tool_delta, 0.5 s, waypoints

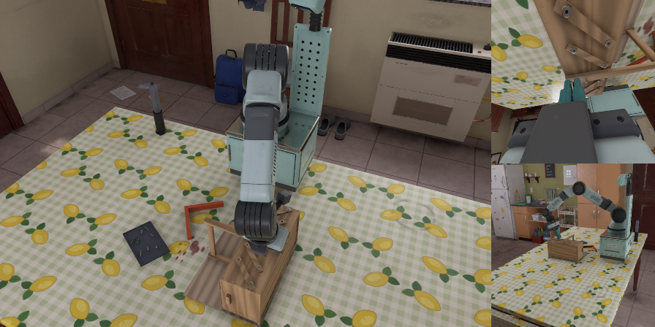R 51 773 608, 18 89 42, -91 -1 42, 6. Camera 1735, -1 64 76, 100 2 0

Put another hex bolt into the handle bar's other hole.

R502493504501498499494
